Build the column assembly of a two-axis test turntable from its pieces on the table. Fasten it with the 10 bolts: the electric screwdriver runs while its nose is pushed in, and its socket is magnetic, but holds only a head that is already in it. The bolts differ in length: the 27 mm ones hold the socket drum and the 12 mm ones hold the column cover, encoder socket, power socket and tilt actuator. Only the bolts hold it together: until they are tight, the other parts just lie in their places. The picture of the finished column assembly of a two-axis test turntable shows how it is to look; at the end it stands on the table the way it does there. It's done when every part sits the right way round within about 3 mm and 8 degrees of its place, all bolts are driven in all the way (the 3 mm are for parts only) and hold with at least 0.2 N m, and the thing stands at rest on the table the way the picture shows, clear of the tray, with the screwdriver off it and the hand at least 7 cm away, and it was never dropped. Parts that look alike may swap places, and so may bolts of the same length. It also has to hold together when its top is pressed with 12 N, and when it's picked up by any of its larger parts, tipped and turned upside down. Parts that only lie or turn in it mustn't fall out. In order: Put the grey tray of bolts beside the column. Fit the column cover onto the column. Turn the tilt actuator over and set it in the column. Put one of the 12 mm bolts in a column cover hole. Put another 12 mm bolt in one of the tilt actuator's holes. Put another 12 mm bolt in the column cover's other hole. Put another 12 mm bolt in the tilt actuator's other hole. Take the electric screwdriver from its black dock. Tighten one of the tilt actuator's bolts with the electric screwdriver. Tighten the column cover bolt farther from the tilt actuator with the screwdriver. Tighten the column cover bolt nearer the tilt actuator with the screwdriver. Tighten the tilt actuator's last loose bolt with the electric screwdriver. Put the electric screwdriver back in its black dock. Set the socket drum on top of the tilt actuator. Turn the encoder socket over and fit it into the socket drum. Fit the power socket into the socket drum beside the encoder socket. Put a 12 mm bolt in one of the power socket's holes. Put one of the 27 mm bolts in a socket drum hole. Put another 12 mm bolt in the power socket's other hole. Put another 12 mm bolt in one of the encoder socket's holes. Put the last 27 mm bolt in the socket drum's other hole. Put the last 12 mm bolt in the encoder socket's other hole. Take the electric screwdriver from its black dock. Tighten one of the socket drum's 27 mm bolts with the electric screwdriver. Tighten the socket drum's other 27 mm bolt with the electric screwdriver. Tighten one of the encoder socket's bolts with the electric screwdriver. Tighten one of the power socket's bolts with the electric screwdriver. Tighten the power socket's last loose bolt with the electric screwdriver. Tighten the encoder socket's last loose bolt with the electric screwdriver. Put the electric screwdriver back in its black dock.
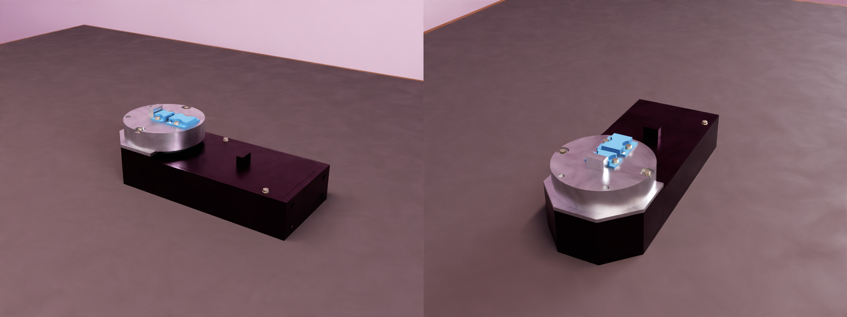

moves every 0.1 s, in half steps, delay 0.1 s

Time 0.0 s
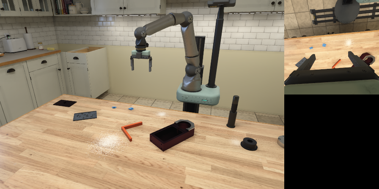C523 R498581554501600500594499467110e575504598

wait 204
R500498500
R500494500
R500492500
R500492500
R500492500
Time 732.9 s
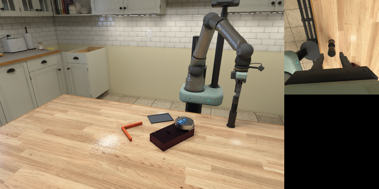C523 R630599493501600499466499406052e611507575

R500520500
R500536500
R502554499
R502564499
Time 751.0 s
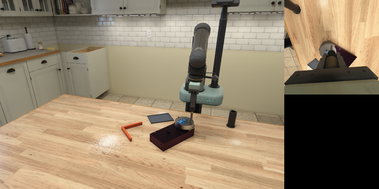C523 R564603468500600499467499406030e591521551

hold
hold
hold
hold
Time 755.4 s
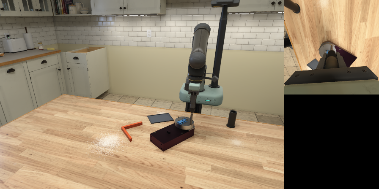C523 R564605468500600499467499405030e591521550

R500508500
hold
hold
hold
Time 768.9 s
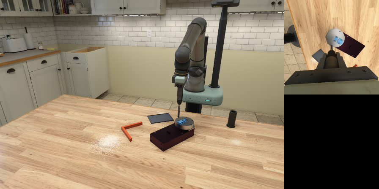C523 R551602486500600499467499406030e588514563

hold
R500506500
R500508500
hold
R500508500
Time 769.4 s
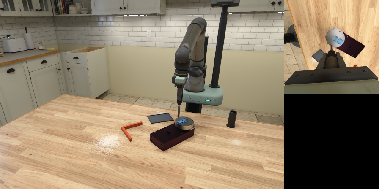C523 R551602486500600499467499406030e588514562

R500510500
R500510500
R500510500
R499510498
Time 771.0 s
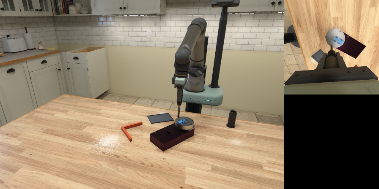C523 R551603486500600499467499406030e588514562

hold
hold
hold
hold
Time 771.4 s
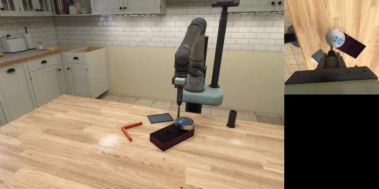C523 R551603486500600499467499406030e588514562

R500510500
hold
hold
hold
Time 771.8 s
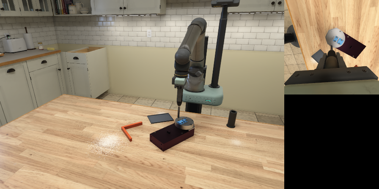C523 R551604486500600499467499406030e588514562

hold
hold
hold
hold
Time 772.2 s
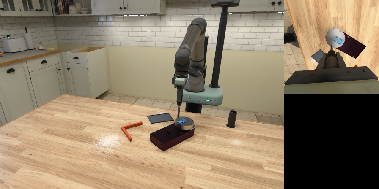C523 R551604486500600499467499406030e588514562

hold
hold
hold
R500510500
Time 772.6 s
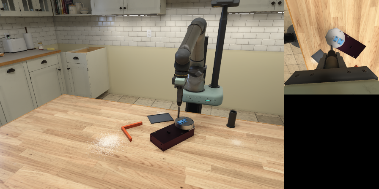C523 R551604486500600499467499406030e588514562

hold
hold
hold
hold
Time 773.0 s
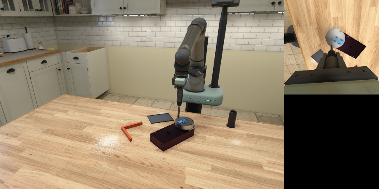C523 R551604486500600499467499406030e588514562

hold
hold
hold
R500510500
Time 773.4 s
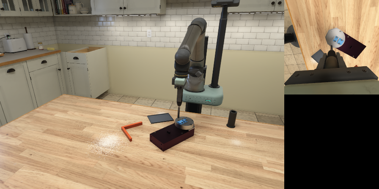C523 R551604486500600499467499406030e588514562

hold
hold
hold
hold
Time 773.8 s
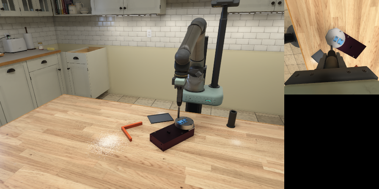C523 R551604486500600499467499406030e588514562

hold
hold
hold
hold
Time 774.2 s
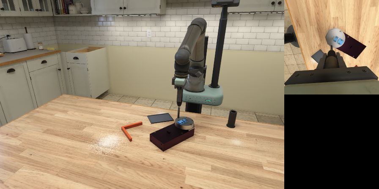C523 R551604486500600499467499406030e588514562

hold
R500510500
hold
hold
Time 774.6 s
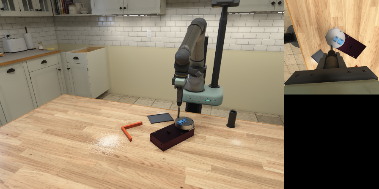C523 R551604486500600499467499406030e588514562

hold
hold
hold
hold
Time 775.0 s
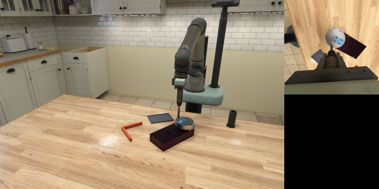C523 R551604486500600499467499406030e588514562

hold
hold
hold
hold
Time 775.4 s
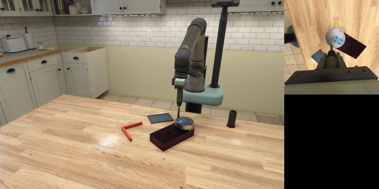C523 R551604486500600499468499405030e588514562

R500510500
hold
hold
hold
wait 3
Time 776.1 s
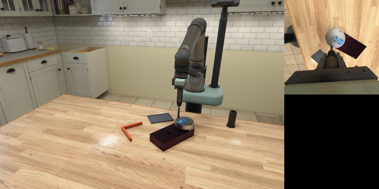C523 R551605486500600499467499406030e587514562

hold
hold
hold
hold
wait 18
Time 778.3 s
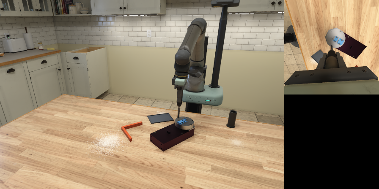C523 R551605486500600499467499406030e587514562

hold
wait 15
R500506500
R500504500
R500500500
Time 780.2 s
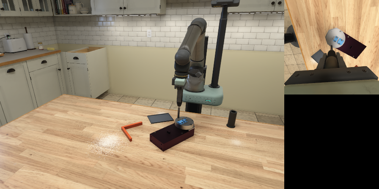C523 R551604486500600499467499406030e588514562

R500494500
R501488497
R504480494
R507474487
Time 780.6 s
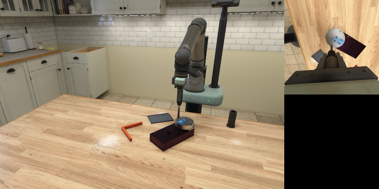C523 R551601485500600500467500406030e588514562

R511478481
R512484476
R513490478499500498500
R508498485
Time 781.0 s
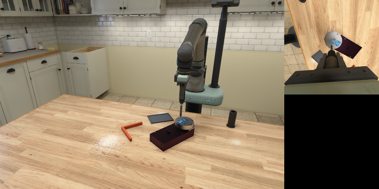C523 R554598480501600499467500406030e588515560

R504502494
R502502499
hold
hold
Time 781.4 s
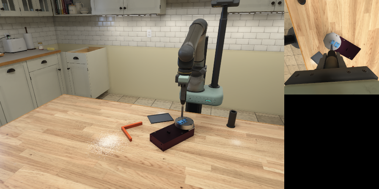C523 R554599480501600499467499406030e588515560

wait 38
R500500500
R504504495
R508508494
R506506495
R502504499
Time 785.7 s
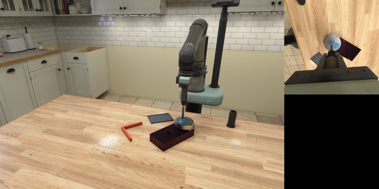C523 R555600479501600499467499406030e588516559

R500502500
R501502502
R501502502
hold
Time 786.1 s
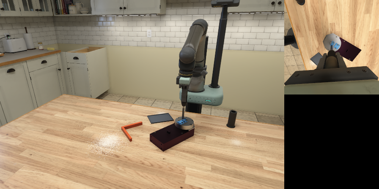C523 R555601479501600499467499406030e589516559

R501502502
hold
hold
hold
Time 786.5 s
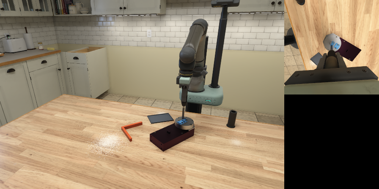C523 R555601479501600499467499406030e589516559

hold
hold
hold
hold
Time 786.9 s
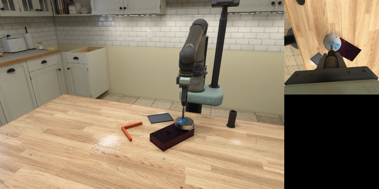C523 R555601479501600499467499406030e589516559

hold
hold
hold
hold
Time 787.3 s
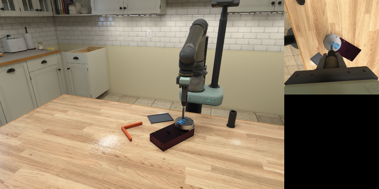C523 R555601479501600499467499406030e589516559

hold
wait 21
R499504503
R499506503
R499508503
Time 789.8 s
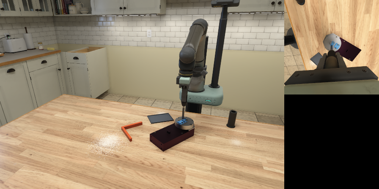C523 R555601479501600498467499406030e589515559

hold
R501508502
hold
R498508501
R498510501
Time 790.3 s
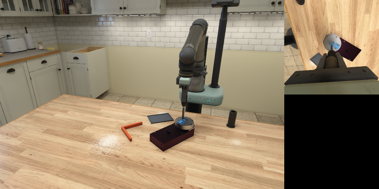C523 R555601479501600498467499406030e589516559

R501512502
R501512502
R499512503
R498512501
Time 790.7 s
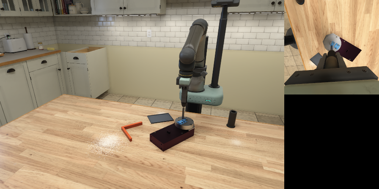C523 R555602479501600498467498406030e589516559

hold
hold
hold
R501514502
hold
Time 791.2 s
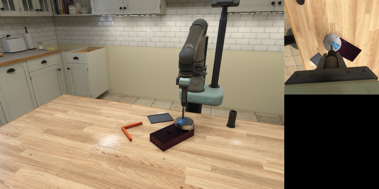C523 R555602479501600498467498406030e588516559

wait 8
R499516503
hold
hold
hold
hold
hold
hold
R501518502
hold
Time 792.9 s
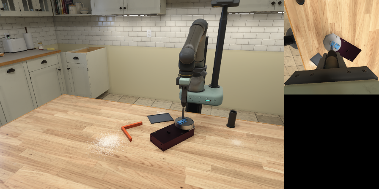C523 R555602479501600498467498406030e589516559

R498518501
hold
hold
hold
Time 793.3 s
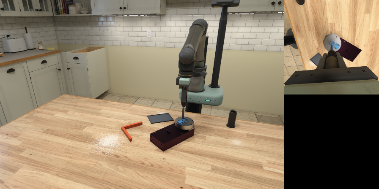C523 R555602479501600498467498406030e588516559

hold
hold
R501518502
hold
R501520502
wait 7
R500522500
hold
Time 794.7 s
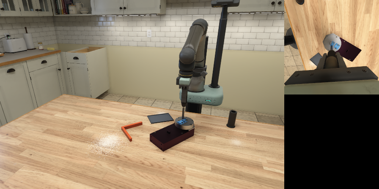C523 R555602479501600498467498406030e589516559

hold
R499522503
hold
hold
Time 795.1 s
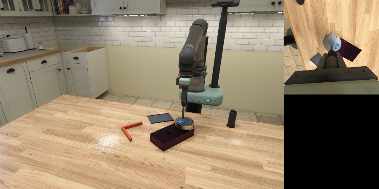C523 R555602479501600498467498406030e588516559

hold
hold
hold
hold
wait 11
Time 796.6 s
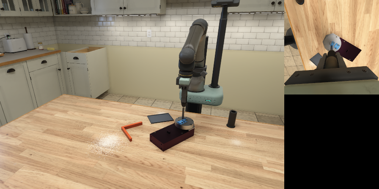C523 R555602479501600498467498406030e588516559

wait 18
R501518502
R501514502
R500510500
R500504500
R500500500
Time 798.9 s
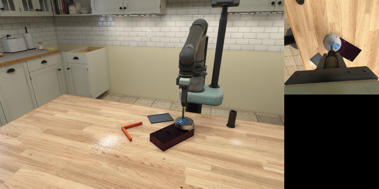C523 R555601479501600498467499406030e589516559

R501498502
R501496502
hold
hold
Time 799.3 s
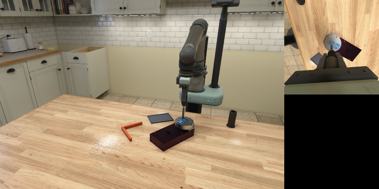C523 R555601479501600499467499406030e589516559

hold
hold
hold
hold
